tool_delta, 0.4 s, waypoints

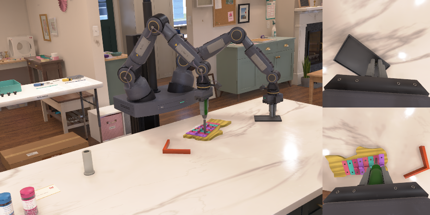R 184 535 1708, -1 100 1, -57 0 -82, 29. L 608 655 1953, 0 100 -1, 92 1 39, 9. Base. Camera 1434, -2 28 96, 100 7 0

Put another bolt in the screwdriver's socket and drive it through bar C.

R500502505501501500471 L500495498500500500499 B500500500
